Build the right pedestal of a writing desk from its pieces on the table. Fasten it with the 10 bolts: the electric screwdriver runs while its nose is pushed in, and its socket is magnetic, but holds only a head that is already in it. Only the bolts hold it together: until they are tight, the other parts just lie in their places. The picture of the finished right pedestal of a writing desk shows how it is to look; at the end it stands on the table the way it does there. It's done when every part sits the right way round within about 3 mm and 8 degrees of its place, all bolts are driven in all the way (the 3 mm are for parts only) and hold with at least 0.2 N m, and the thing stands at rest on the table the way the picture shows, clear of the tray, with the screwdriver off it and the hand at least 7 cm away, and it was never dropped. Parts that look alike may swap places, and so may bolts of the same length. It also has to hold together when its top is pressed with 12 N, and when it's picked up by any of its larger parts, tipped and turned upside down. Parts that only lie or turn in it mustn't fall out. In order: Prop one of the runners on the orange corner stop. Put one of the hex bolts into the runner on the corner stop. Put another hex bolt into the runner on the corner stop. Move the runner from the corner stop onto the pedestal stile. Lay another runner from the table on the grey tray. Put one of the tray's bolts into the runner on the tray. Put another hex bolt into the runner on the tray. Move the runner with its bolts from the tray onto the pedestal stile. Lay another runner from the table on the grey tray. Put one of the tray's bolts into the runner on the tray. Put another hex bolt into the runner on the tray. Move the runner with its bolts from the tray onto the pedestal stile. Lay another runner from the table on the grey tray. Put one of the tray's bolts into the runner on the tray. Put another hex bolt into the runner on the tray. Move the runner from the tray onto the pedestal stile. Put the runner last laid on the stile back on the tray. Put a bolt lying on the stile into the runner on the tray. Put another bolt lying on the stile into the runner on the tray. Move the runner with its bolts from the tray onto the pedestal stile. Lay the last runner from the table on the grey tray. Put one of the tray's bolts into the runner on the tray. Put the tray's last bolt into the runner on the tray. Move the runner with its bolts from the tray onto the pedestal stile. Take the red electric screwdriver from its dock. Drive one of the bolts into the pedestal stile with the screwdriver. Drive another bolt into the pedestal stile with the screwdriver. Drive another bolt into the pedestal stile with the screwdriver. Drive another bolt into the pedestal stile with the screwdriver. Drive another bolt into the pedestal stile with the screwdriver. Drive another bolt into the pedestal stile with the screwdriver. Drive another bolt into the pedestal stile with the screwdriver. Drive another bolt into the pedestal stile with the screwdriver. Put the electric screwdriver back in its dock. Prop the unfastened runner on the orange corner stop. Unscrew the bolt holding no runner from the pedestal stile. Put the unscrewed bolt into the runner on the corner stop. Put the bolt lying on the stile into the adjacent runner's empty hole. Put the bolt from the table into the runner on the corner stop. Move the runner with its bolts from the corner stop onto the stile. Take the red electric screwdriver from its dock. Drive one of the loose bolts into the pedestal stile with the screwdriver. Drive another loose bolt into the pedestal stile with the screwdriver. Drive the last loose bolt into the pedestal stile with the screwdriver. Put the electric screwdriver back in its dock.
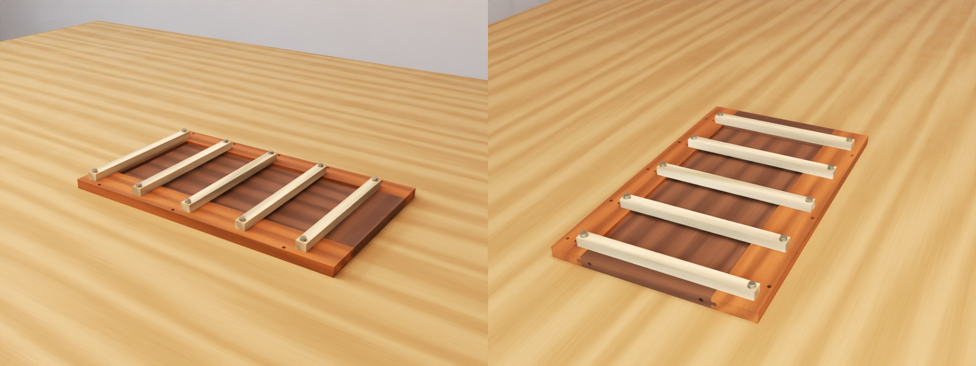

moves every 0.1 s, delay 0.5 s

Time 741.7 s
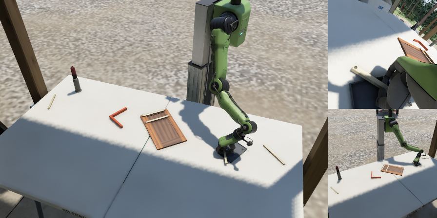C540 R585796505499600500400499509000t518535605i519557608m506543568r490540561e580725567

R501499500r500501499
R501495500r500501499
R500490500500500501500
R499486500500500502500
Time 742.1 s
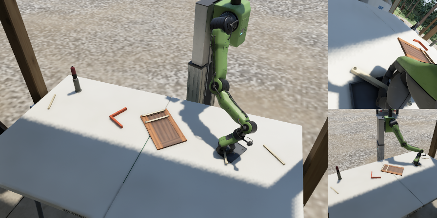C540 R585796505499600500400499509000t517535606i519557608m506544565r490541559e580725567

R500485500
R500486500500500501500
R500489500500500501500
R500494500
